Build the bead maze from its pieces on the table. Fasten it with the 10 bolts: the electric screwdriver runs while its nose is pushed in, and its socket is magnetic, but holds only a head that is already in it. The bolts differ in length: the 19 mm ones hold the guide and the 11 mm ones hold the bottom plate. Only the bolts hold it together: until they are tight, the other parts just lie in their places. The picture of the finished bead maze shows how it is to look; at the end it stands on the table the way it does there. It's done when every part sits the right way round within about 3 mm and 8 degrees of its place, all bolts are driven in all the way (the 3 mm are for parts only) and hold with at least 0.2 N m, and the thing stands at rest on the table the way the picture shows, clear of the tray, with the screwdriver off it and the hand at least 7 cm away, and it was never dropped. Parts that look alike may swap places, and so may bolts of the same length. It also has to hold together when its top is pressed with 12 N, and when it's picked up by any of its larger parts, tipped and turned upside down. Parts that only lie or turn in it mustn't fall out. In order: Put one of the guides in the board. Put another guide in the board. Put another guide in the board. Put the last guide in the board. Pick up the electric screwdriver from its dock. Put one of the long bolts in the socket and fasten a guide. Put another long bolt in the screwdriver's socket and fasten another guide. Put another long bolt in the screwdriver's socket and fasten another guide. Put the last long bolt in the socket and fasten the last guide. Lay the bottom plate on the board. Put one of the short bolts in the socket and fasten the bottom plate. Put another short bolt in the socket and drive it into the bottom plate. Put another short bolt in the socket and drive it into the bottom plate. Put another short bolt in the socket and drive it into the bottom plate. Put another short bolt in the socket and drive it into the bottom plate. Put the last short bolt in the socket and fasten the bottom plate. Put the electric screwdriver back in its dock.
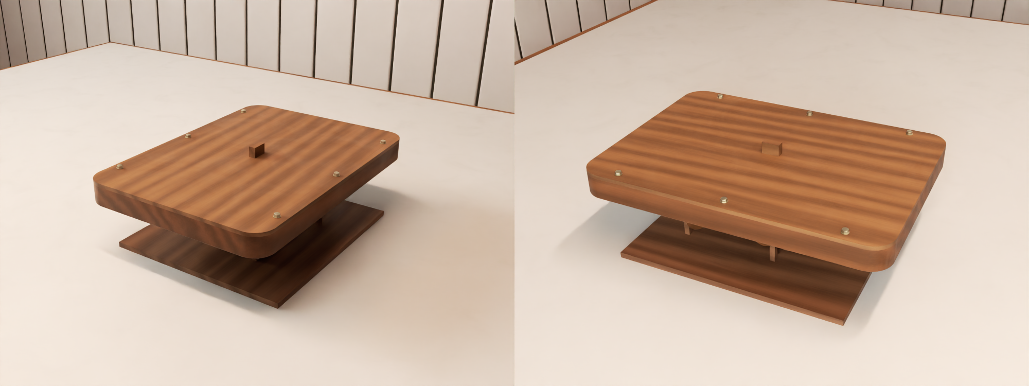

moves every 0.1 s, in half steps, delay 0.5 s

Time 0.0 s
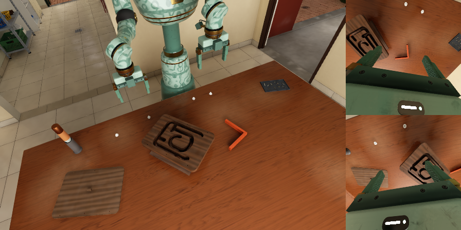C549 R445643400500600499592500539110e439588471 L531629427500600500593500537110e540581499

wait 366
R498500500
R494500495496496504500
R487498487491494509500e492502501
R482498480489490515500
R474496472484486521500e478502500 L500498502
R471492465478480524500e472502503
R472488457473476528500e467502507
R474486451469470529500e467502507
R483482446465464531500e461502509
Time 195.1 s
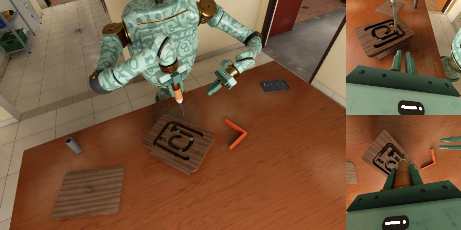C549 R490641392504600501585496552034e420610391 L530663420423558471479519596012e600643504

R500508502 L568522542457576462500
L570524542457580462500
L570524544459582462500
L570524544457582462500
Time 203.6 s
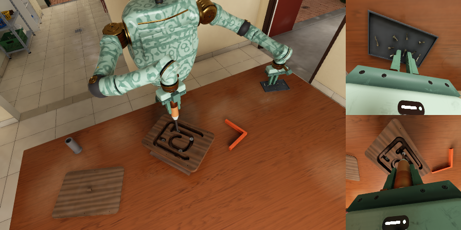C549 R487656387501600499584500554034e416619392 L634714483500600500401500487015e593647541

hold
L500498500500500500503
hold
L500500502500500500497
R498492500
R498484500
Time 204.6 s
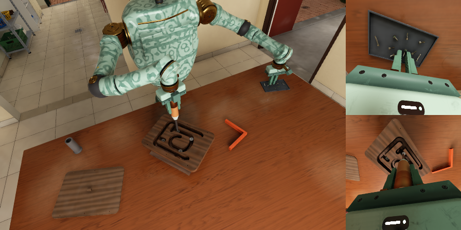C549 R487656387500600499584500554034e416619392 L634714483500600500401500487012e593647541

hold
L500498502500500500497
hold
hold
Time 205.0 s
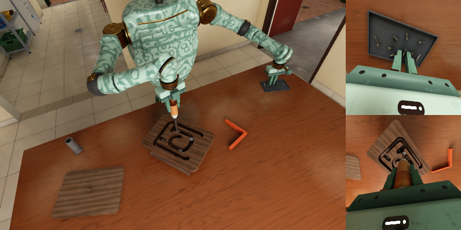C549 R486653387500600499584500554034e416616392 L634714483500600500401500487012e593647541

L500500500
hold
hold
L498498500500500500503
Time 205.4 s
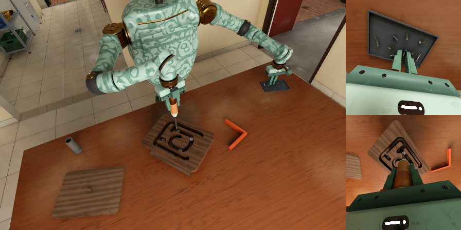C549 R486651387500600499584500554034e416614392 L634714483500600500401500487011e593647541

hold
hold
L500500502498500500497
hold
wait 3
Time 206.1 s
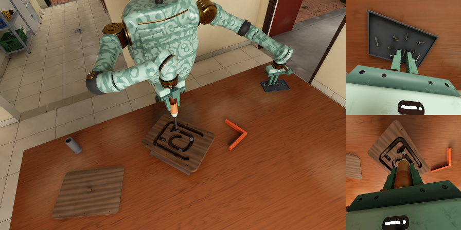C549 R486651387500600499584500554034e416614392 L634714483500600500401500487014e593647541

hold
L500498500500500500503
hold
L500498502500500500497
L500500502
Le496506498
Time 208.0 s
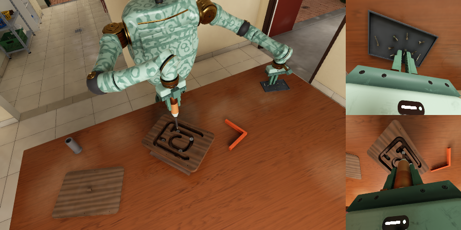C549 R487651387500600499584500554034e417614392 L634714483499600500401499487011e593647541

L500498500500500500497
hold
hold
hold
hold
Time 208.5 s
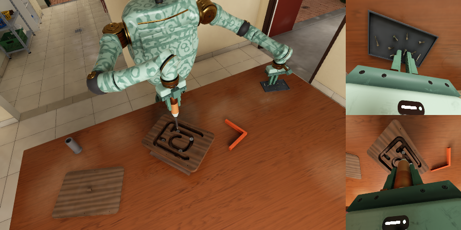C549 R487651387500600499584500554034e417614392 L634714483499600500401499487014e593647541

hold
L500500502500500500503
hold
hold
L498498500500500500497
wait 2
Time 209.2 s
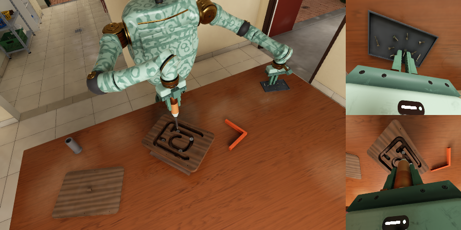C549 R487651387500600499584500554034e417614392 L634714483499600500401499487011e593647541

hold
hold
hold
L500500502500500500503
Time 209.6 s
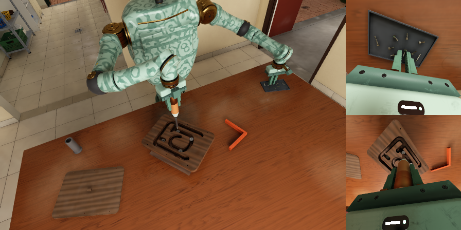C549 R487651387500600499584500554034e417614392 L634714483499600500401499487011e593647541

hold
L500498502500500500497
L500498500
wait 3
R500502502
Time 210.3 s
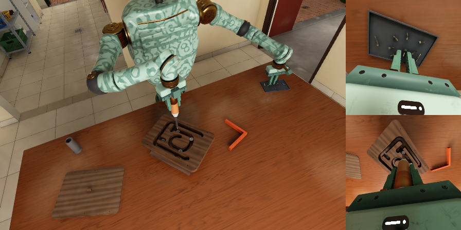C549 R487651387500600499584500554034e417614392 L634714483499600500401499487011e593647541

R498508502
R498512502e500520502
R498510502
R498508502
R500504502
R500504502
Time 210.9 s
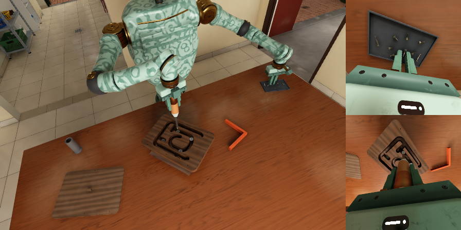C549 R487652387500600499584500554034e417615392 L634714483499600500401499487011e593647541

R500504502
R500504502
R500502502
R500500500
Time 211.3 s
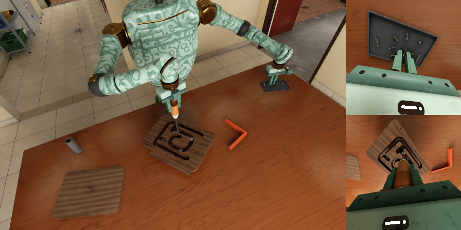C549 R487654387500600499584500554034e417618392 L634714483499600500401499487011e593647541

R500500500
R500502500
R500502502
R500500502
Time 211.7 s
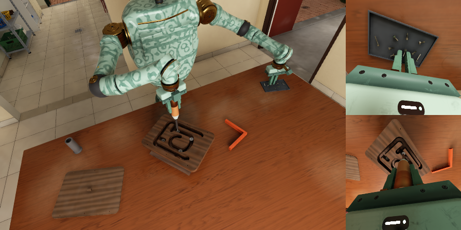C549 R487656388500600499584500554034e417618392 L634714483499600500401499487011e593647541

R498498502
R498498502
hold
hold
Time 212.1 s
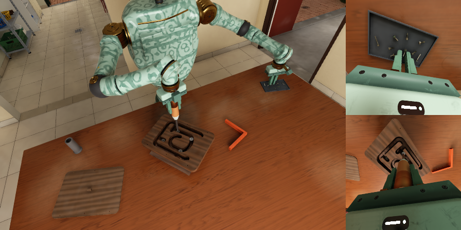C549 R487657387500600499584500554034e417619392 L634714483499600500401499487011e593647541

hold
hold
hold
hold
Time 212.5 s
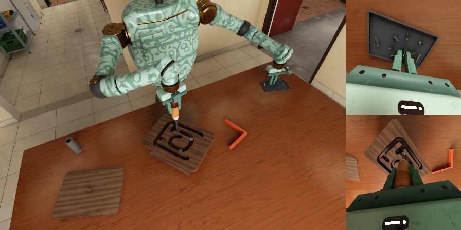C549 R487657388500600499584500554034e417619392 L634714483499600500401499487011e593647541

R500502502
R498506502
R498508500
R500506500
R500506500
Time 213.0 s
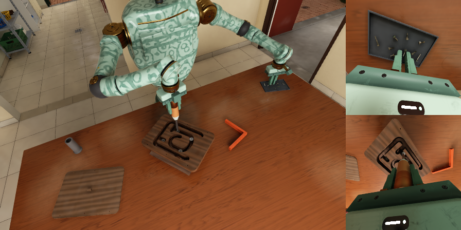C549 R487657388500600499584500554034e417619392 L634714483499600500401499487011e593647541

R500506502
R500508502
R500510502
hold
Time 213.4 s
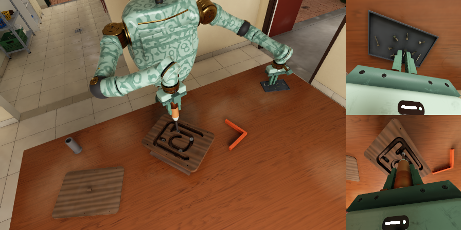C549 R487659387500600499584500554034e417621393 L634714483499600500401499487011e593647541

hold
hold
hold
hold
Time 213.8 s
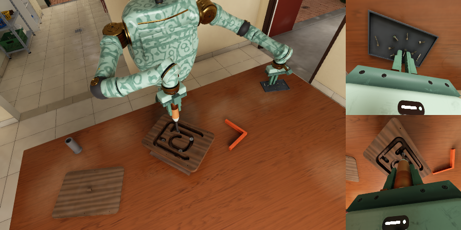C549 R487660388500600499584501554034e417622393 L634714483499600500401499487011e593647541

hold
Re485432491
hold
R498504500
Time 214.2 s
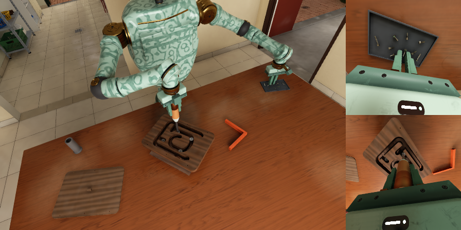C549 R487660388500600499584501554034e417622393 L634714483499600500401499487011e593647541

R498508500
hold
hold
R500506502
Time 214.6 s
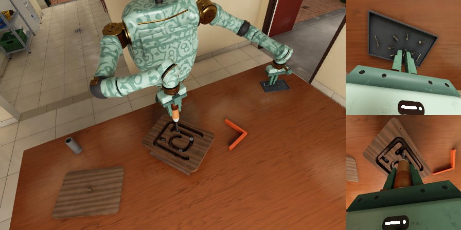C549 R487660388499600498584501554034e416617392 L634714483499600500401499487011e593647541

L500500496
hold
R498506500
L498498498500500500497
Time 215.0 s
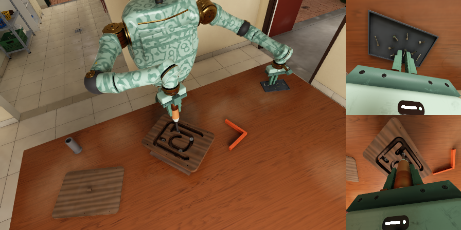C549 R487661387500600499584500554034e415613391 L634714483499600500401499487011e593647541

hold
R500506502 L500500500500500500497
L500500500
L500492502500496500500
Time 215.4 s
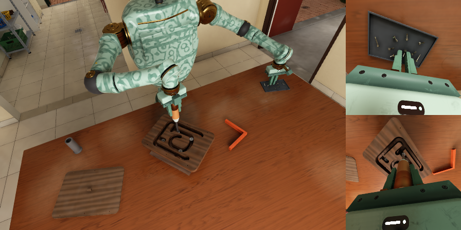C549 R487661388500600499584501554034e415613391 L634714483499600500401499487011e593648541

R500506500 L500476502500490500500
L496458500500480500500
L488446495500472500507
R498506502 L479450490502460502500
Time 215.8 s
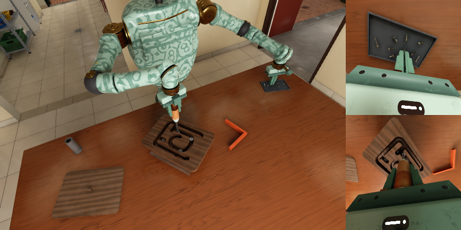C549 R487661388500600499584501554034e415613392 L634714482499600500401499487002e593648540

L467464485503446506500
L454476478503430510500e512480495
R500506500 L441478469503418512500
L433476464503410512500
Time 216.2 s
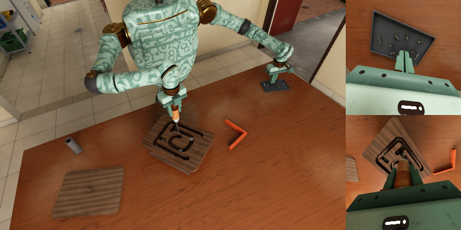C549 R487661388500600499584501554034e415613391 L634710482500600500402499479002e594645542

L431472462503404514500
R498508500 L433474462503406514500e513474493
L431476462505404514500
L431480460507406517500
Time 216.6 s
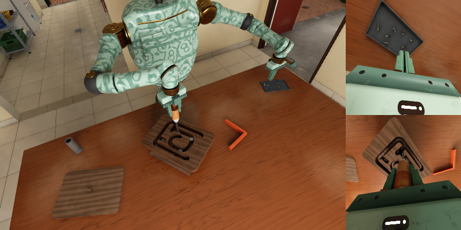C549 R487661388500600499584501554034e415613392 L626701478495600500421496439003e598638543

L432480458512408519500e510494477
R500506502 L430480456516408524500
L430478456520406524500
L430476458522408526500
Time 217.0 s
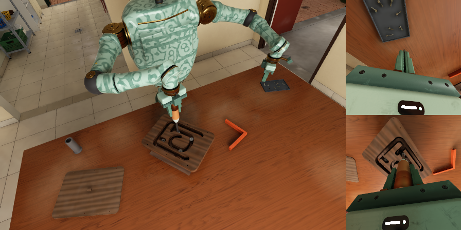C549 R487661388500600499584500554034e415614392 L612696470487599496478494403003e601631541

L428474457522408526500
R498508500 L426474455520408526500e500516478
L428476455520410526500
L430478456526410526500
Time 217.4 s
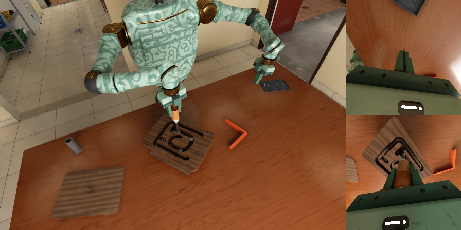C549 R487661388500600499584500554034e415614392 L599692463478597494536502407003e603631537

L432480458532414529500
L431480460537418533500
L427480461539420536500
R500506502 L427480461541420536500
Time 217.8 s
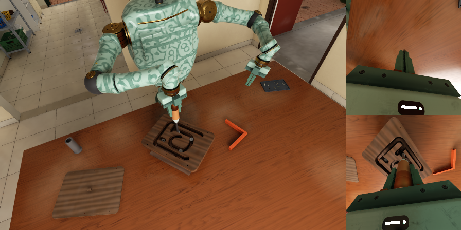C549 R487662388500600499584501554034e415614392 L584687454466594490583525450003e603632532

L429480462543420536500
R500508502 L433482462543422536500e490522473
L431484462541422536500
L427484461539430538500
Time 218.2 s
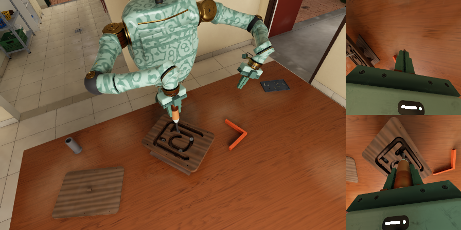C549 R487662388500600499584500554034e415614392 L569683445455588486587547514003e603636525

L423482461537442539500
L416484454536452541500
L410488448534458543500
L409492446532462545500
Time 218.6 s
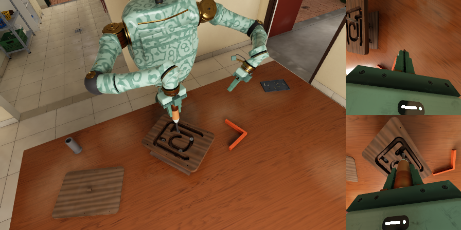C549 R487662388500600499584501554034e415614392 L553679435441579481542550576003e602641516

L412494448530464543500e457550460
L426494457525470536500
L443494467520476528500
L468496477513484517500
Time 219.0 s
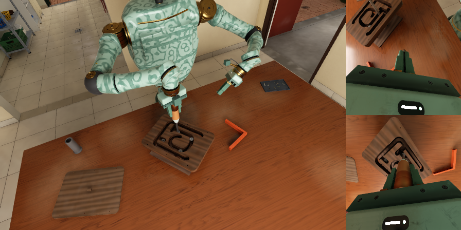C549 R487662388500600499584501554034e415614392 L539676428431568475500534594003e599645510

L487498489
hold
hold
hold
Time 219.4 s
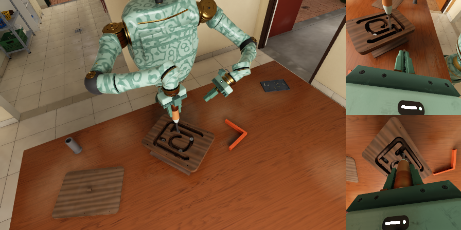C549 R487662388500600499584501554034e415614392 L519674416419550469468506595003e590656500

hold
hold
R500498500
R500488500
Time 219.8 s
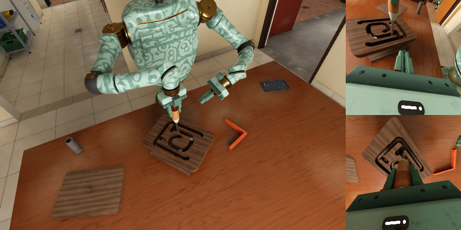C549 R487662388500600499584501554034e415614392 L516674414418547467463500593003e589657499

R500478500
R500464500
R498440502
R498424504
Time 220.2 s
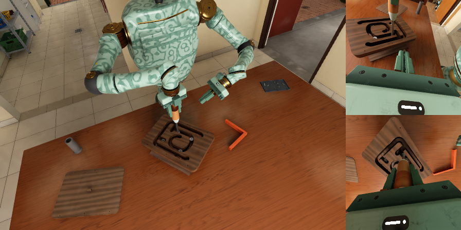C549 R487662388500600499584501554034e415614392 L516674414418547467463501593003e589656499

R503412512500500496500
R512408525503504492500e504446502
R524428542512510479500
R537454556519516464500
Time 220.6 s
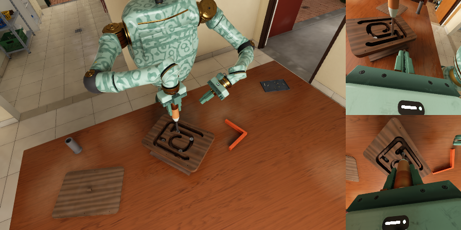C549 R487658387500600499584500554034e415611391 L517674414418547467463501593003e589656499

R541476562522518458500
R539484562520518460500
R530490551517514469500
R521492536512510479500
